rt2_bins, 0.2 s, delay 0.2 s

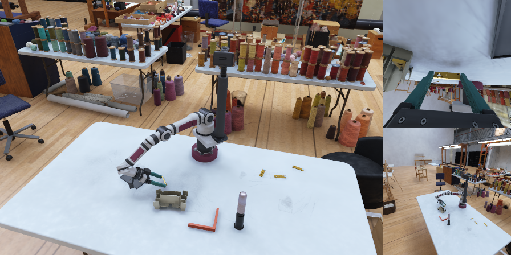R 357 131 35, -79 15 -59, -16 -99 -3, 67. Camera 774 1251 1174, -40 -73 -55, -88 48 0

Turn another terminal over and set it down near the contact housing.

0 127 128 125 128 128 128 66
